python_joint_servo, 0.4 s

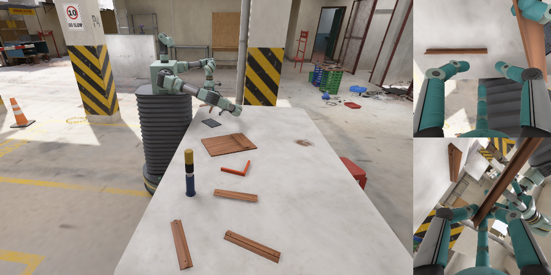R joints 76 27 -110 68 -21 88 25, 456 4 124, -45 89 -2, -13 -5 99, 3, tips 0 -16 145, 4 5 141, -5 5 142. L joints 94 28 -91 126 -122 108 -9, 371 82 143, 0 -1 -100, 29 -96 1, 52, tips 0 34 146, 29 -17 147, -29 -17 146. Torso joints 299. Base. Camera 299 -1728 702, 2 88 -47, 100 -3 0
right.servo_j([1.320, 0.463, -1.924, 1.190, -0.364, 1.539, 0.443])
right.gripper.move(0.003)
right.move_thumb(0.000, -0.016, 0.145)
right.move_index(0.004, 0.005, 0.141)
right.move_middle(-0.005, 0.005, 0.142)
left.servo_j([1.634, 0.491, -1.580, 2.206, -2.121, 1.884, -0.160])
left.gripper.move(0.052)
left.move_thumb(0.000, 0.034, 0.146)
left.move_index(0.029, -0.017, 0.147)
left.move_middle(-0.029, -0.017, 0.146)
torso.move(0.299)
base.move(0.000, 0.000, 0.000)

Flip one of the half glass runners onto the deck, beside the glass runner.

right.servo_j([1.293, 0.427, -1.951, 1.113, -0.355, 1.605, 0.511])
right.gripper.move(0.000)
right.move_thumb(0.000, -0.001, 0.137)
right.move_index(-0.006, -0.003, 0.133)
right.move_middle(0.007, -0.004, 0.132)
left.servo_j([1.652, 0.276, -1.560, 2.032, -2.102, 1.899, -0.125])
left.gripper.move(0.053)
left.move_thumb(0.000, 0.035, 0.147)
left.move_index(0.030, -0.017, 0.147)
left.move_middle(-0.030, -0.018, 0.147)
